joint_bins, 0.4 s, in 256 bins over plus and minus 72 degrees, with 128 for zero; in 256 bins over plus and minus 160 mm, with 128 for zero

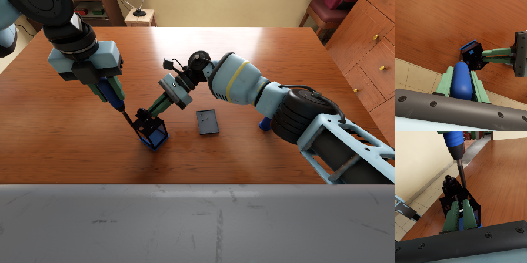R joints 95 0 -79 48 -46 75 -91, 489 143 889, -52 75 -41, 82 57 0, 9. L joints 132 48 -97 114 102 -90 75, 455 214 1001, -1 0 -100, 17 -99 0, 31. Torso joints 408. Base. Head 0 60. Camera 179 0 1297, 50 0 -87, 0 -100 0

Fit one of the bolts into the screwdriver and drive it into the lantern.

128 128 128 128 128 128 128 22 127 128 128 128 127 129 128 0 128 128 128 128 128 128
